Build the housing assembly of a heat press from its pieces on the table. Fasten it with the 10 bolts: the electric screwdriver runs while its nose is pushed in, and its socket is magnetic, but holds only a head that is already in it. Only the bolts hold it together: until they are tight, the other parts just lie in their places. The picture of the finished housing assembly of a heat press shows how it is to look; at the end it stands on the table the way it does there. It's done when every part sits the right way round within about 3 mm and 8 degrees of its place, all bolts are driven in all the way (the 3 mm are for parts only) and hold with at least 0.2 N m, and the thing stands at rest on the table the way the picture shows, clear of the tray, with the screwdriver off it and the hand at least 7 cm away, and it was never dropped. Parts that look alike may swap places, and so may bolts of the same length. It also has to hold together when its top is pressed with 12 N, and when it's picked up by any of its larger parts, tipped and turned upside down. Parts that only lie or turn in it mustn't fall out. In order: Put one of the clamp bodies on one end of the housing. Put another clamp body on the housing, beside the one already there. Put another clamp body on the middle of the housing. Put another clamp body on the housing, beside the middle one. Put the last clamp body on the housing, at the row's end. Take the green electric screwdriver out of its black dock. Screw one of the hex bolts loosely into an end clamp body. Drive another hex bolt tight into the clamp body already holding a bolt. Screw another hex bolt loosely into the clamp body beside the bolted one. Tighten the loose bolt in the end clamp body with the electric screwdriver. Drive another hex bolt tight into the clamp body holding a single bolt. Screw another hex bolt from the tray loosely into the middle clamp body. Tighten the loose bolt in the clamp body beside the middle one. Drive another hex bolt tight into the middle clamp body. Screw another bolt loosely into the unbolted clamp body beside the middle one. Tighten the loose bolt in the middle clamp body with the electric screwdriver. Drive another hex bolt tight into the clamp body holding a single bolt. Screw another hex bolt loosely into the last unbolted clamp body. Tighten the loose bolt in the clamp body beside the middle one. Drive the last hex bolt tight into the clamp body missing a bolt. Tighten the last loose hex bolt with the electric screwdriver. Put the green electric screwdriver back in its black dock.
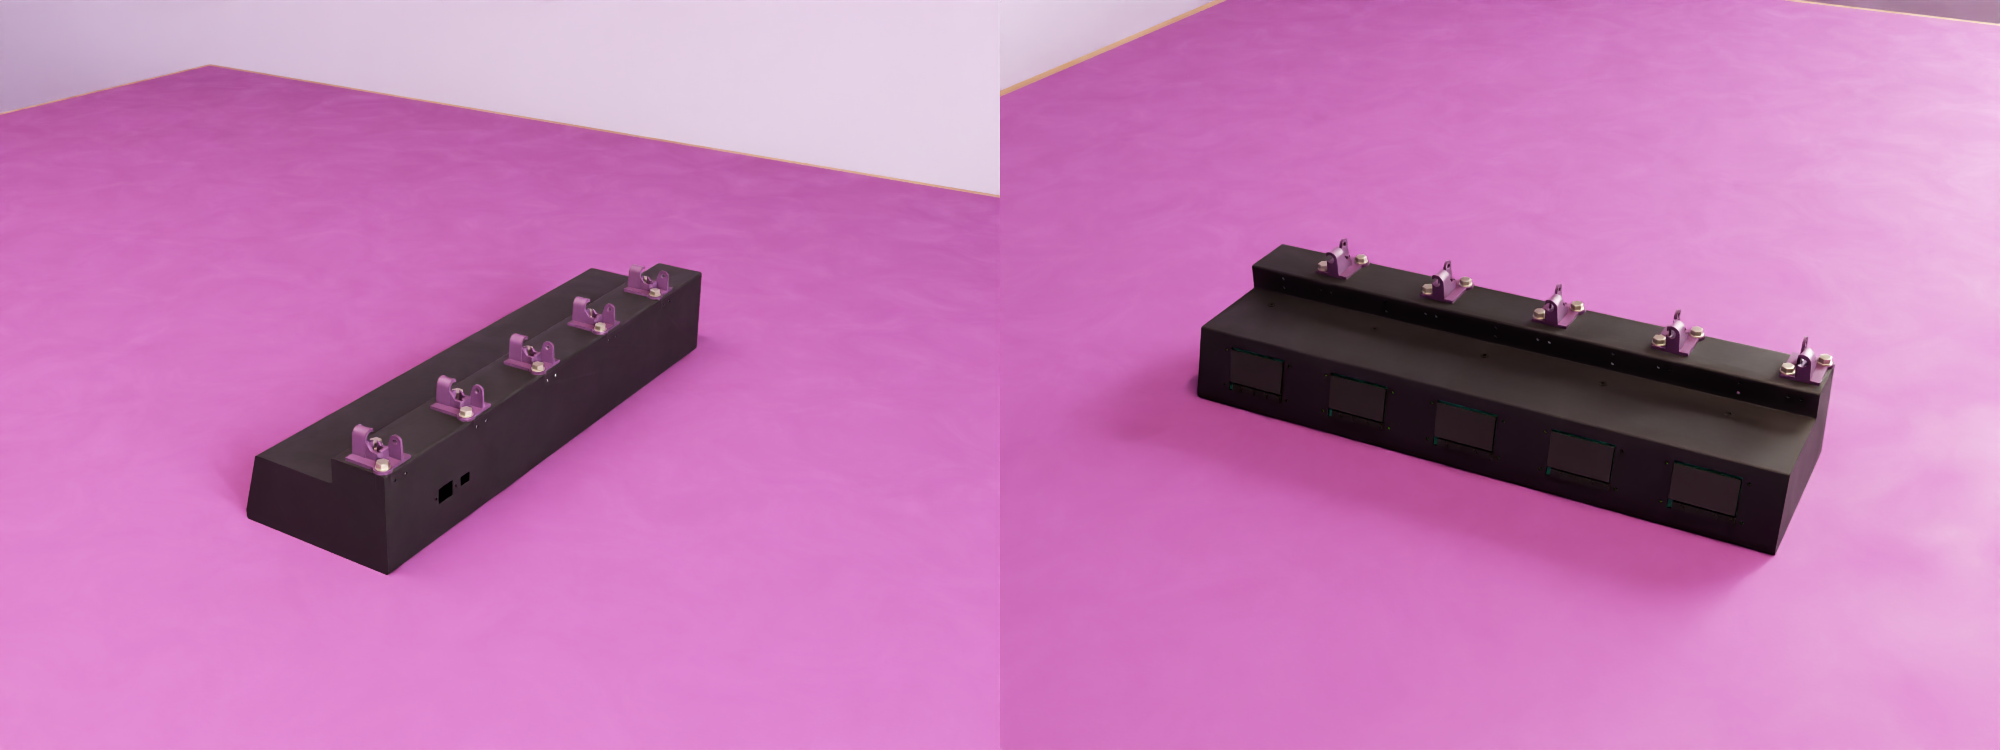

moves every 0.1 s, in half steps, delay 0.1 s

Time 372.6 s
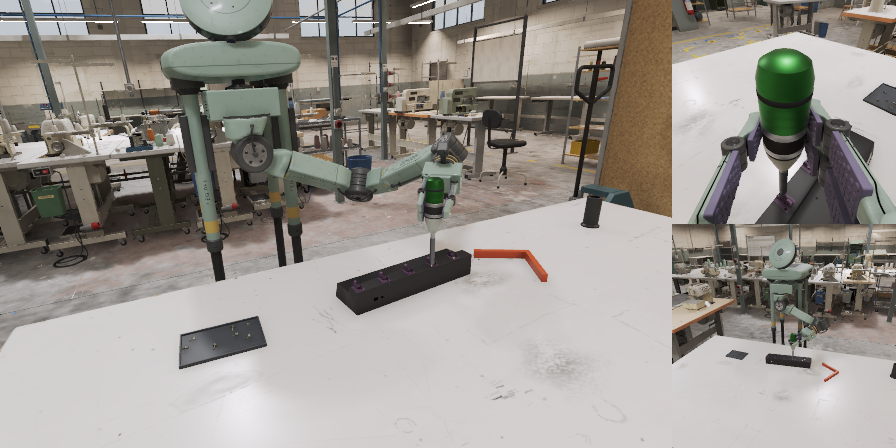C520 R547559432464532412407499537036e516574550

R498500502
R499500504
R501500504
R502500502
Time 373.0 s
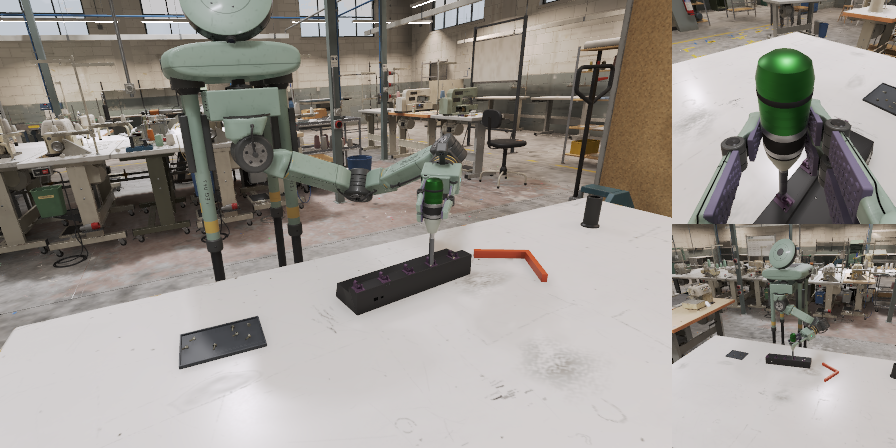C520 R547559432464532412407499537036e516574551

hold
R502500500
R502500498
R500500498
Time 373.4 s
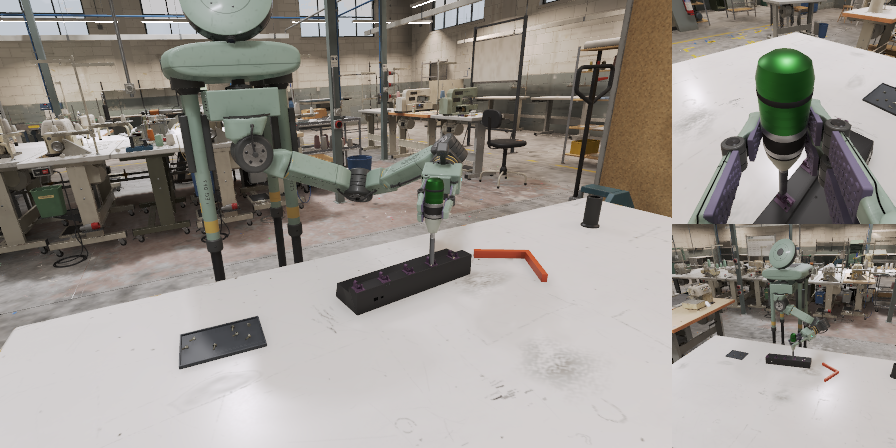C520 R547559432464532412407498537036e516574551

hold
R498500500
hold
hold
hold
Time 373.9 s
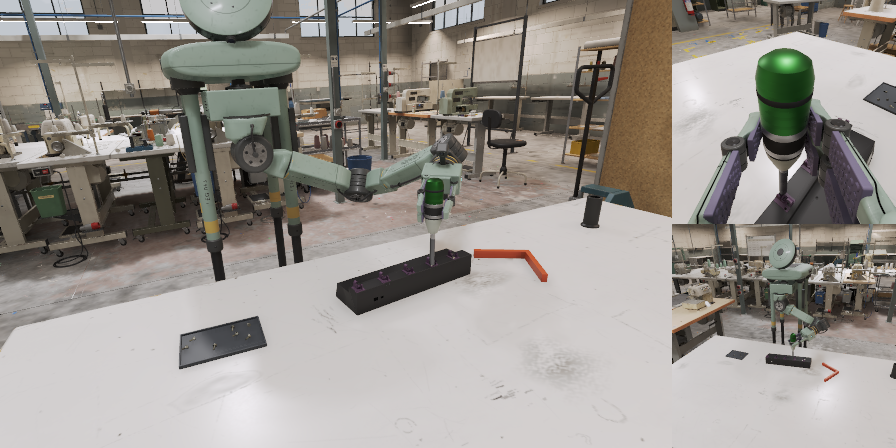C520 R547559432464532412407499537036e516574550

Re496514488
hold
hold
hold
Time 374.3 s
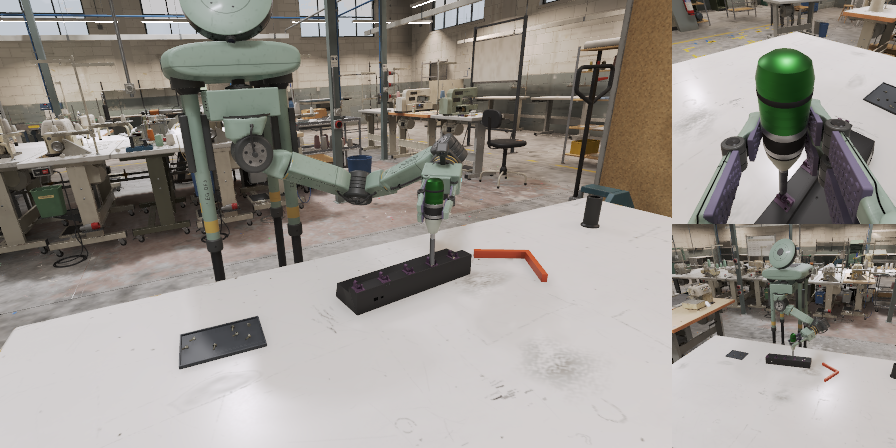C520 R547559432464532412407499537036e515576549

R500502502
R500504502
hold
R500506500
R500508500
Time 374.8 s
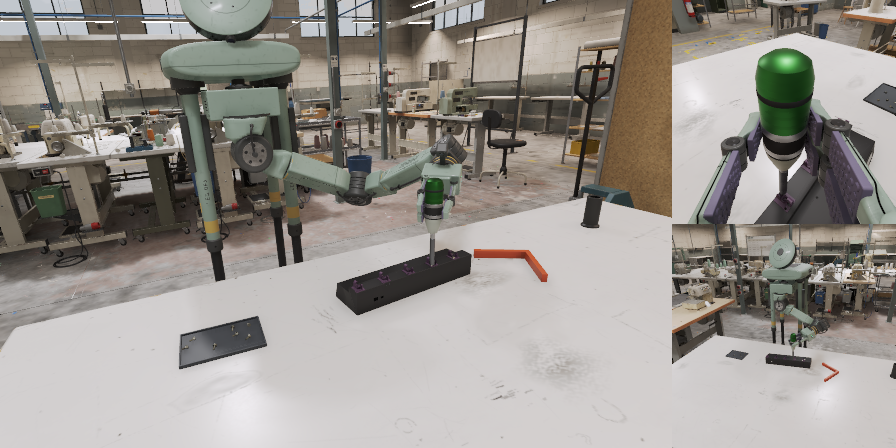C520 R547559432464531412407499537036e515577549

R500508500
hold
hold
R500506498
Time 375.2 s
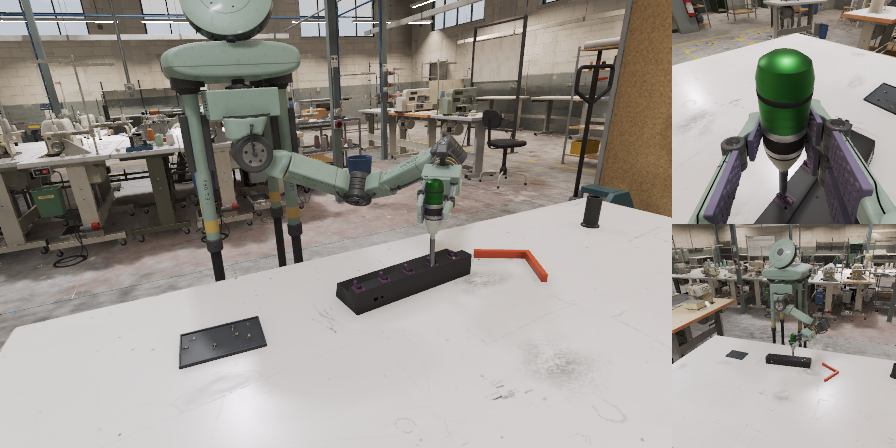C520 R547560433464531412407499537036e515577549

hold
hold
hold
R500506500
